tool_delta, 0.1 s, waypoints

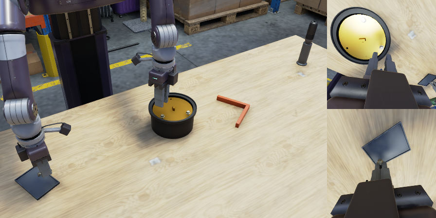R -339 702 607, 3 100 2, -53 0 85, 5. L -6 614 828, -4 100 -4, -47 -6 -88, 21. Base. Camera 1517, 0 62 79, 100 0 0

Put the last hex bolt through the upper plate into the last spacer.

R480506496501495481496 L495499497497498503500 B500499500
